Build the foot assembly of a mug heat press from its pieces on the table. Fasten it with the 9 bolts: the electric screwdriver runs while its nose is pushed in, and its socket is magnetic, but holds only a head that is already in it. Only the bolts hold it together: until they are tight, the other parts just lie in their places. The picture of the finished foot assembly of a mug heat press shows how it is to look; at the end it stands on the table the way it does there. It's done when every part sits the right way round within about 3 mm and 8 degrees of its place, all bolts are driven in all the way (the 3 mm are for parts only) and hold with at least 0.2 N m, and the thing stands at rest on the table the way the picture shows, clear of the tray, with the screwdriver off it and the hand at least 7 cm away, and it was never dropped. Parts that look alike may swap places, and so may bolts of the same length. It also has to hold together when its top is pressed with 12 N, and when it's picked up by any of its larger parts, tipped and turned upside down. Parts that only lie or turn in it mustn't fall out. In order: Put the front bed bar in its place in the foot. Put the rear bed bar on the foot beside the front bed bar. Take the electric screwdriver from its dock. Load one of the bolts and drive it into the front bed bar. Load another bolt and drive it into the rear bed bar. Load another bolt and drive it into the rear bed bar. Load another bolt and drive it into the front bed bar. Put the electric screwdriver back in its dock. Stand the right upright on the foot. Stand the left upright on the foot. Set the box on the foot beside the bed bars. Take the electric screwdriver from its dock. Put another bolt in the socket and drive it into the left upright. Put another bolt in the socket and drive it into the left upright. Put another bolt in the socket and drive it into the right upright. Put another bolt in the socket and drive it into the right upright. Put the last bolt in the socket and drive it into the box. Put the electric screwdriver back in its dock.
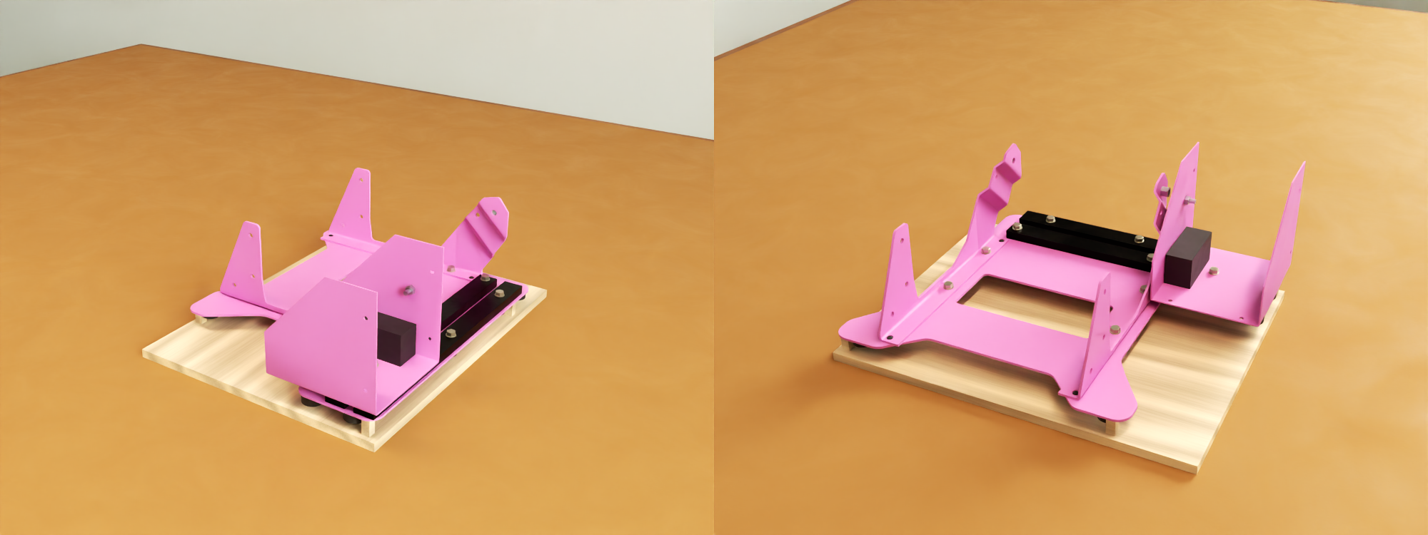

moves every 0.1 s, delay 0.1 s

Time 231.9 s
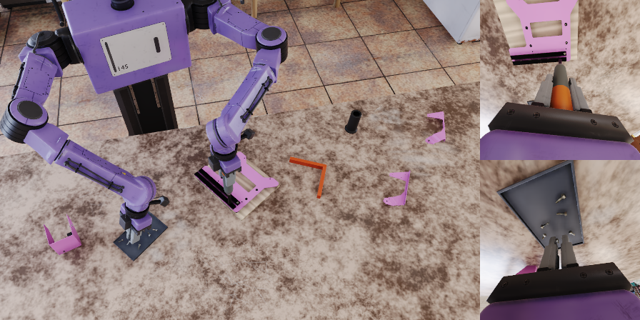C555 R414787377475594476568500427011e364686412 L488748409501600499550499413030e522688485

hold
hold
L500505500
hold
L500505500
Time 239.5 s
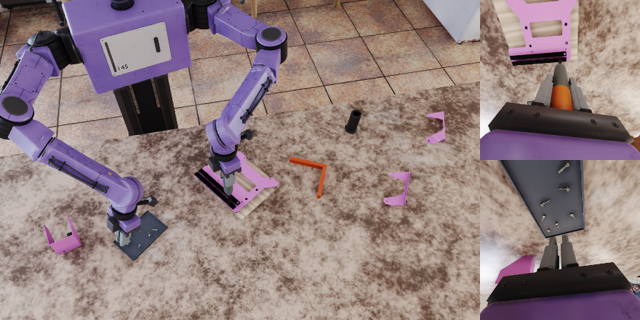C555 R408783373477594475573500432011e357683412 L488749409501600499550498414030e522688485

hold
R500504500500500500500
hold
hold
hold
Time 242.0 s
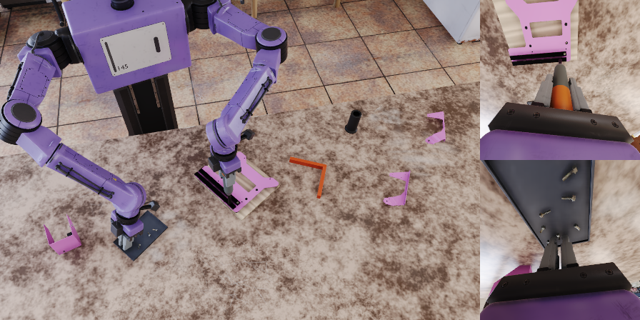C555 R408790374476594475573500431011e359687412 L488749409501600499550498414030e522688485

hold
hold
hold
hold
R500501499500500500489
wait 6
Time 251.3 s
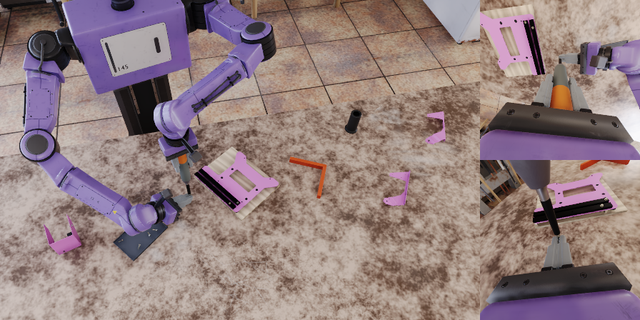C555 R456785413561550561571500429002e357722418 L456740415500600500412500453030e511678478

hold
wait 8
L500500501
L500502502
L501503502
L502504503
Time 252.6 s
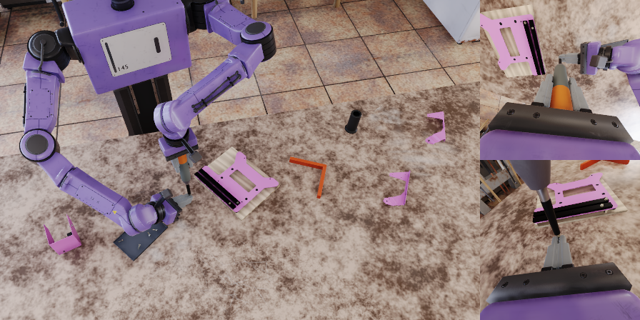C555 R456785413561550561571500429002e357722418 L456740415500600500411500454030e511678478

L502504502
L501504502
L500503501
L499503501
L499502500
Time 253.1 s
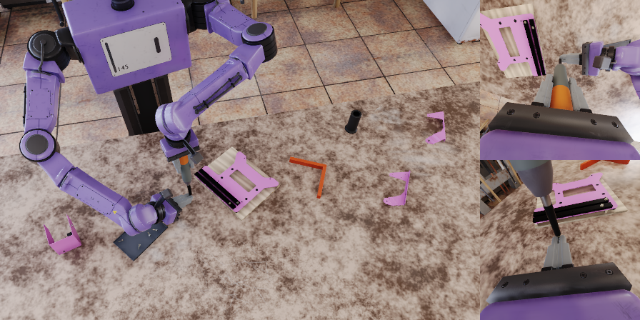C555 R456785413561550561571500429002e357722418 L457742415500600500411500453030e512679478

L499503500
hold
L500499500
L500498501
hold
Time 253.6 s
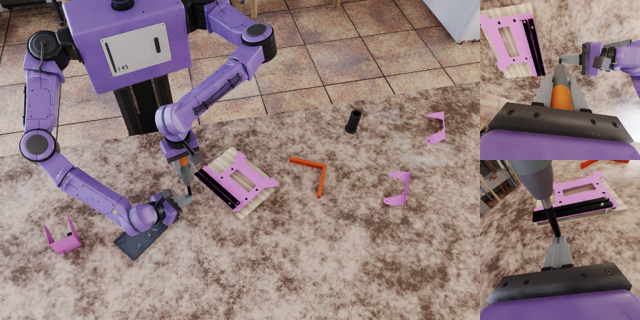C555 R456786413561550561571500429002e357722418 L457743415500600500411500454030e512679478

hold
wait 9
L500500500
hold
hold
L499500499
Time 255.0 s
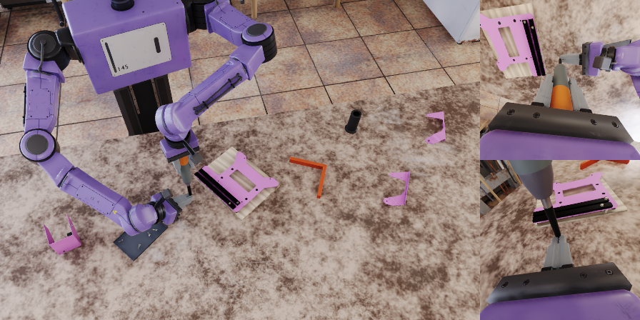C555 R456786413561550561571500429002e357722418 L457743415500600500411500454030e512679478

hold
L499500499
hold
L500500500
L500500501499493500500
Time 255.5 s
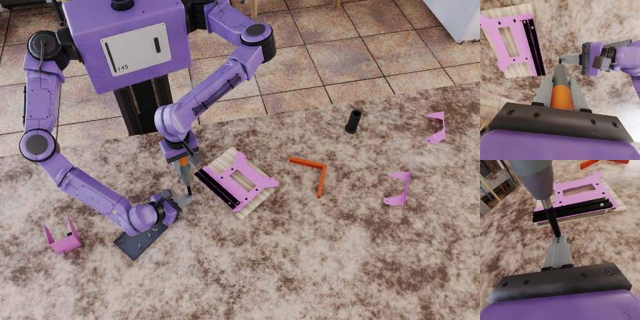C555 R456786413561550561571500429002e357722418 L456743415500600500411500454030e511679477

L500500501499473500500
L499500500499452500500
L499500499499436500500
L499500499500430500500
L498499499500428500500
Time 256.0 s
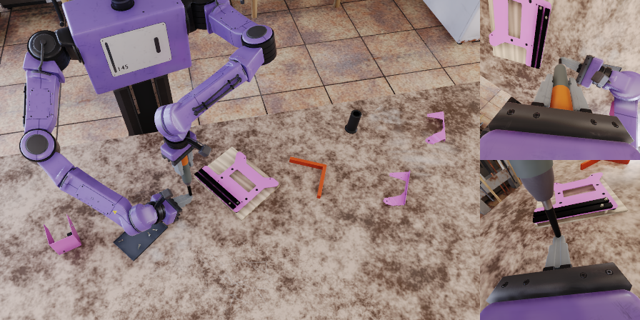C555 R456785413561550561571500429000e357721418 L456743415501600499453500412030e512681477

L499500499500427501500
L499500499499427500500
L499500499500433500500
L499499499499453500500
hold
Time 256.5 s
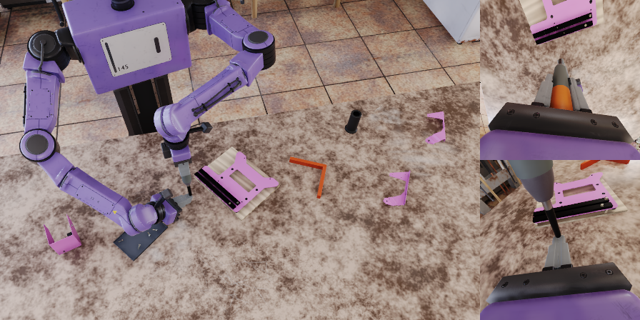C555 R456786413561550561571500429000e357722418 L456743414501600499543499410030e512685477

L500499500500491501500
hold
hold
Le500495501
hold
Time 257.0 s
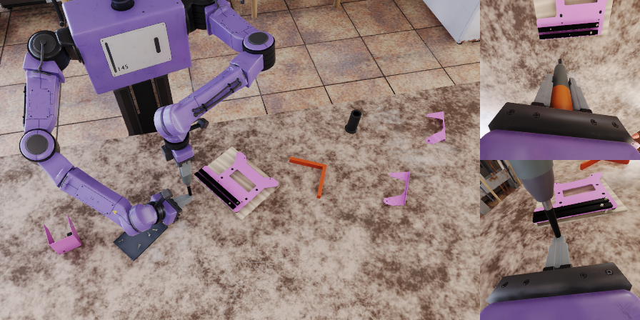C555 R456785413561550561571500429000e357722418 L456743414501600499550499413030e512685477

hold
hold
hold
R500500500500500500516
hold
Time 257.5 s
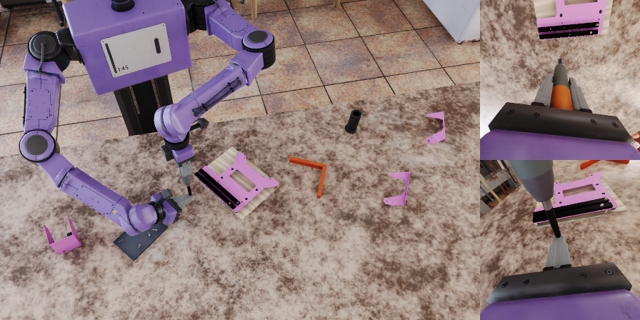C555 R456785413561550561571500429000e357722418 L456743414501600499550499413030e512684477

hold
hold
hold
hold
R500500501
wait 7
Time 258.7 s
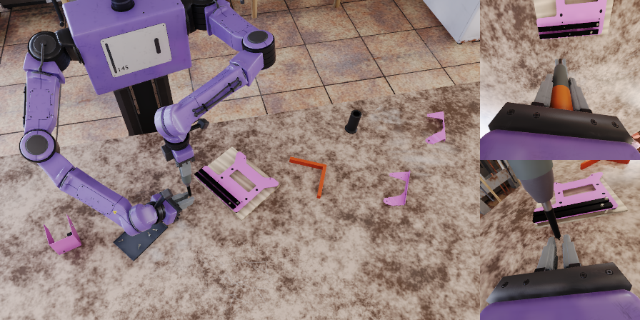C555 R456786413561550561571500429016e357722418 L456743414500600499550499413030e512684477

hold
hold
hold
hold
hold
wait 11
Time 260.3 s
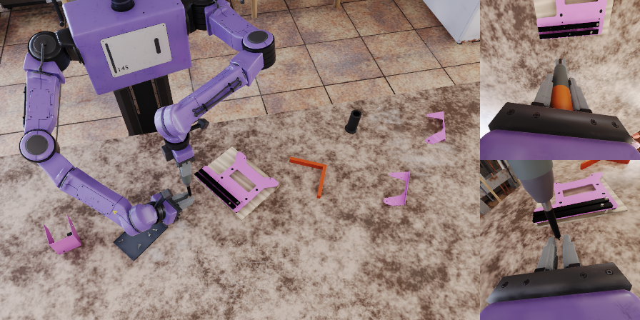C555 R456786413561550561571500429016e357722418 L456743414500600499550499413030e512684477

hold
hold
hold
hold
hold
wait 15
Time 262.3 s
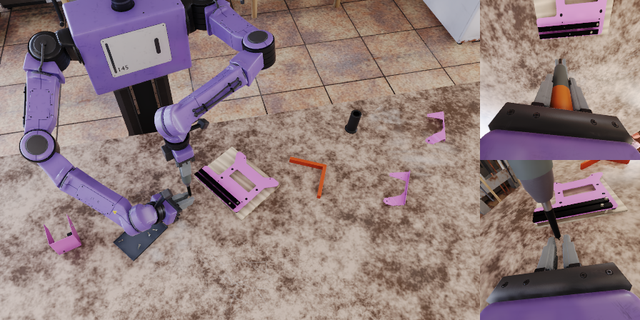C555 R456786413561550561571500429016e357722418 L456743414500600499550499413030e512684477

hold
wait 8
R499499500
R494495495
R488490489499501502493 L500498501
R478486482497506509500 L502491501
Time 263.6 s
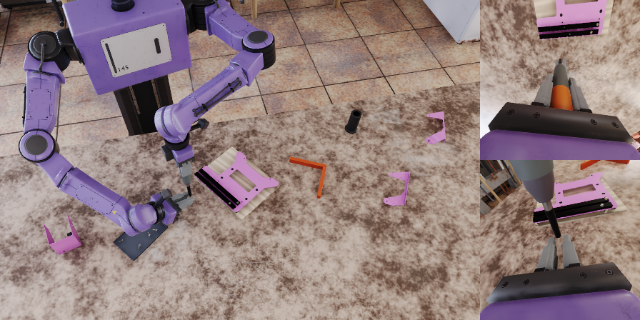C555 R455784412561551561570501429008e356721418 L456743414500600499550499413030e512684477

R470484478495511518500 L506484503
R464484476492516526500 L517480506
R462486477491518531500 L529482511
R462487479490520534500 L540487515
R463488480490521536500 L544493516
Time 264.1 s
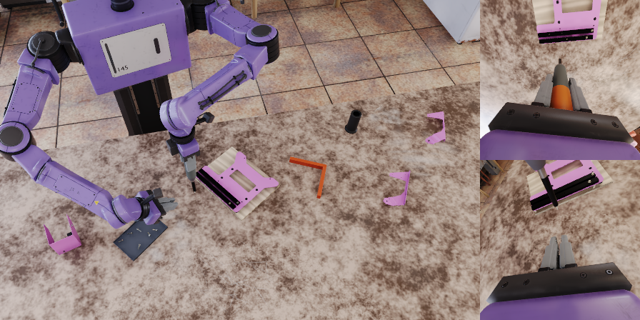C555 R443779404553571546556512418008e346710415 L462738416500600499550499413030e515682480

R463488480489521536500 L540503515
R462489480489521536500 L532511511
R461488480489521536500 L521516508
R461488479489521537500 L511517504
R469492477489521537500 L504513502
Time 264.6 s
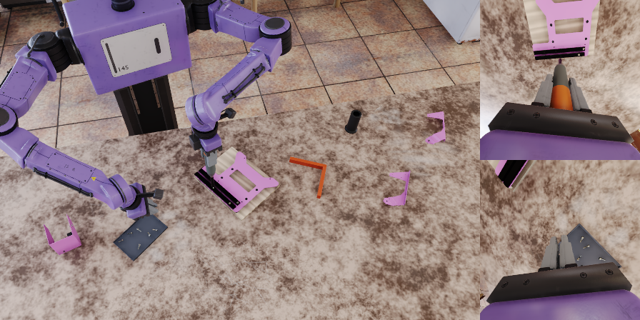C555 R427774396518596522518518403008e345689413 L476741421500600499550499413030e525683489

R479499476490520536500
R494510480490519535500
R507518485491518532500
R513525492492515527500
R513528497493512522500
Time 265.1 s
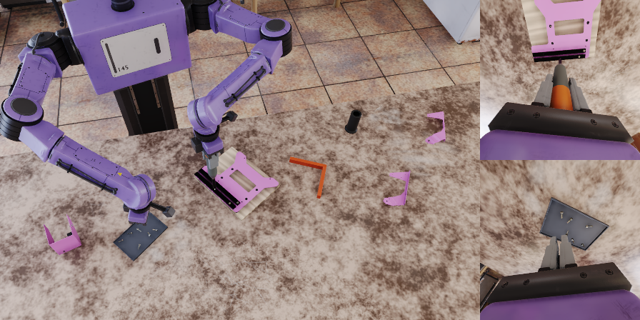C555 R423778388478597510486507401008e368685413 L476744421500600499550499413030e525684489

R509527499495508514500
R506524500
R503517500
R501509500499500501500
hold
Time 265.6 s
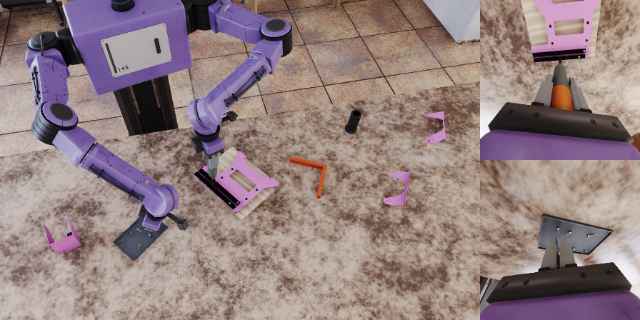C555 R426787388466594509478501402008e380692416 L476744421500600499550499413030e525684489

hold
R500500501
hold
hold
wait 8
L500499501
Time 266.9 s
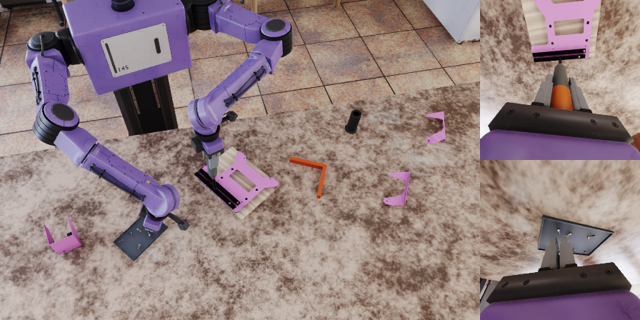C555 R426787388466594508478500402008e380692416 L476744421500600499550499413030e525684489

L501501500
L502502500
L502503500
L501503500
L500503500
L500502501
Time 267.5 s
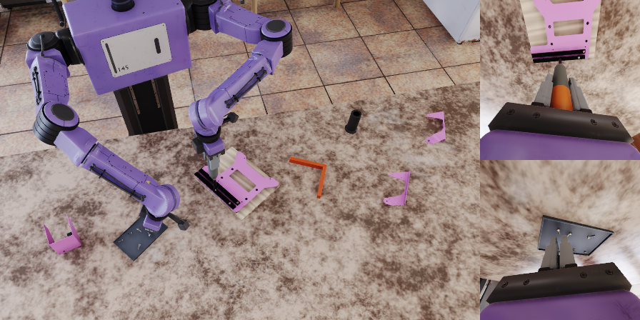C555 R426787388466594508478500402008e380692416 L477745421500600499550499413030e525685489

L500502501
hold
hold
hold
hold
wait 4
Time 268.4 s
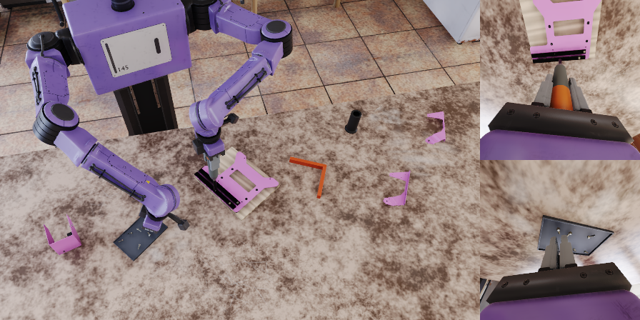C555 R426787388466594508478500402008e380692416 L477746421500600499550499413030e525685490

hold
hold
hold
hold
hold
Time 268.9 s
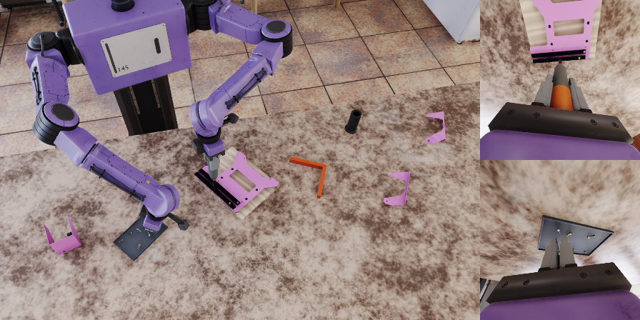C555 R426787388466594508478500402008e380692416 L477746421500600499550499413030e525685490

hold
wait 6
L500501500
L500503500
L500506500
L500506500
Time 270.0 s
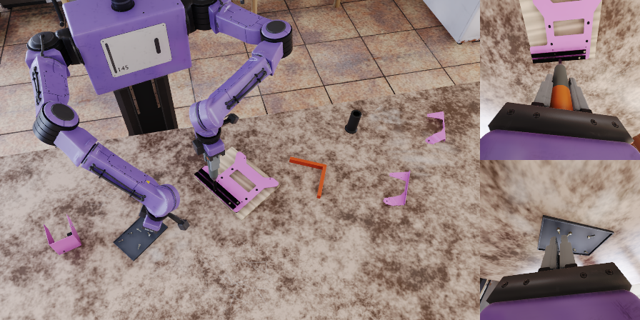C555 R426787388466594508478500402008e380692416 L477747421500600499550499413030e525686489

L500507500
hold
L500505500
hold
hold
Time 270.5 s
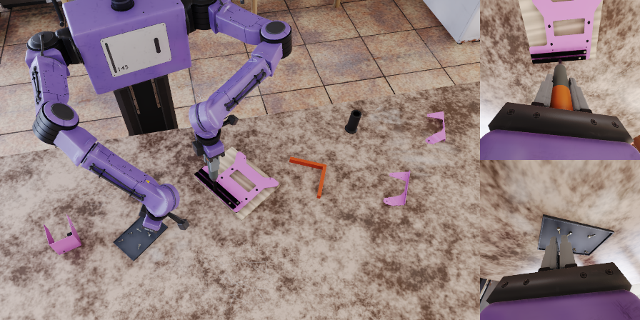C555 R426787388466594508478500402008e380692416 L476748421500600499550499413030e525686489

hold
hold
hold
hold
hold
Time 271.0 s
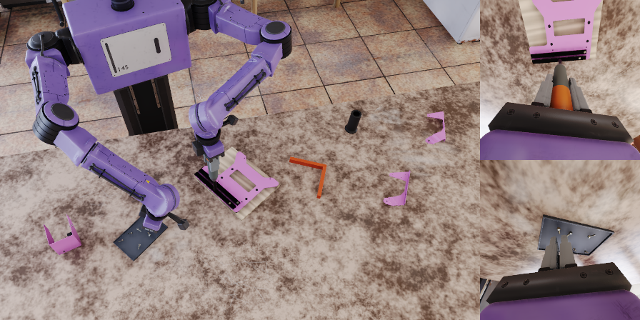C555 R426787388466594508478500402008e380692416 L476748421501600499550499413030e525686489

hold
hold
L500504500e500495501
hold
L500504500
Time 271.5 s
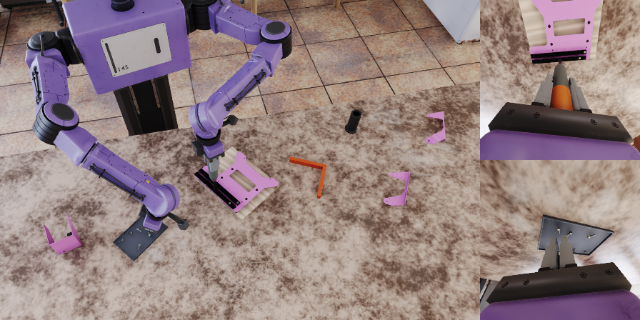C555 R426787388466594508478500402008e380692416 L476748421500600499550499413030e525686489

hold
L500504500
hold
R501502499
R501504499 L501504500
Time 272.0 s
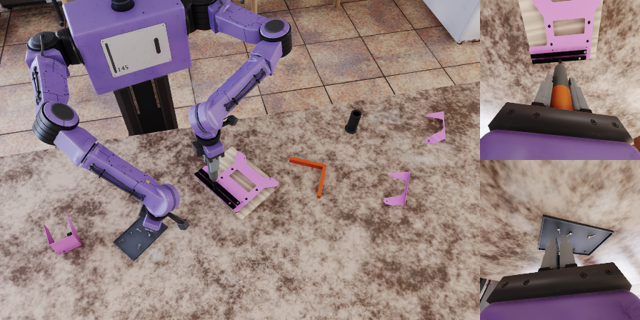C555 R426787388466594508478500402008e380692416 L476748421501600499550499413030e525684489

R501506499
R500508499 L501504500
R500507499
R500506499 L500504500
R501505499 L500505500
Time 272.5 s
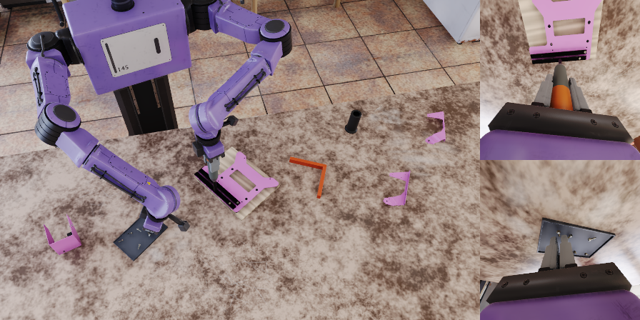C555 R426789388466594508478500402008e381694416 L476748421500600499550499413030e525685489

R501504500
R501504500
R501504500
R500504500
R500500500
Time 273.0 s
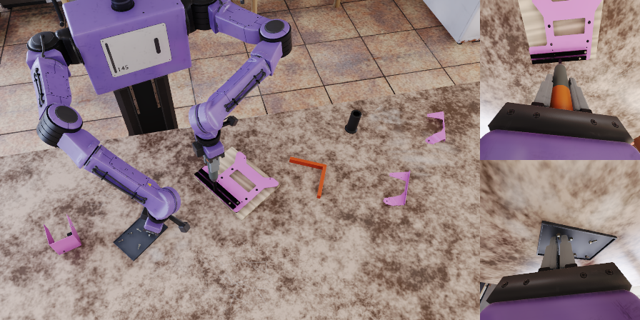C555 R426790388466594508478500402008e382695416 L476748421501600499550499413030e525685489

hold
hold
hold
hold
hold
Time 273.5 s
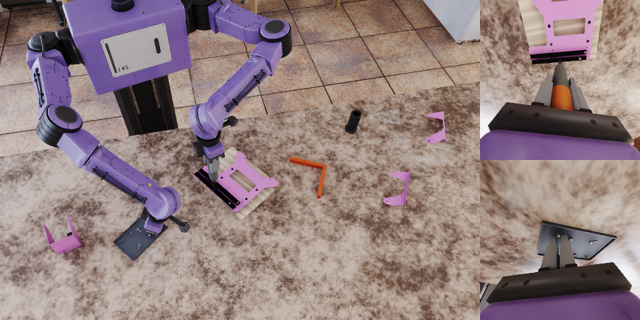C555 R426790388466594508478500402008e381695416 L476749421501600499550499413030e525685489

L501504500
R500501499500500500492
L500505501
hold
hold
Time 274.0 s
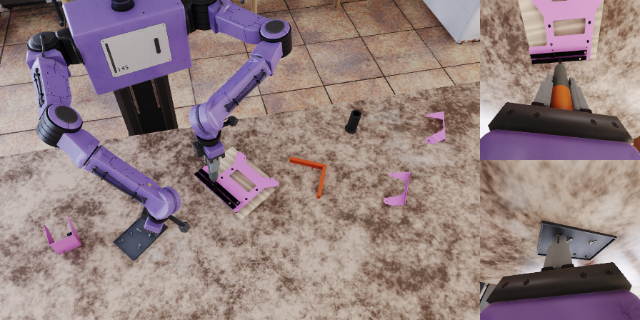C555 R426790388466594508478500402002e381695416 L476749421500600499550499413030e525685489

hold
hold
hold
L500505500
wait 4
L501505500
hold
hold
L500503500500499500500
L500501500500497500500
L500500500500495500500
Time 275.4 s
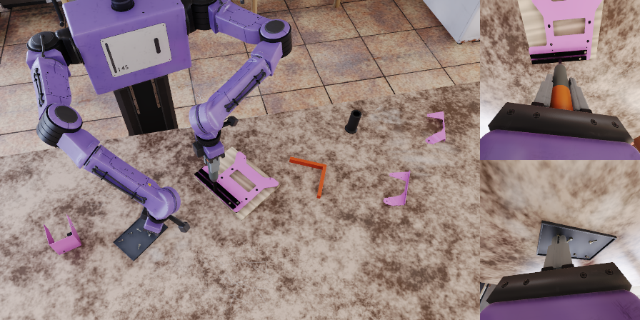C555 R426790388466594508478500402002e381695416 L476749421501600499550499414030e525685489

L500499500500494500500
L500499500500495500500
L500498500
L500498500
L500497500
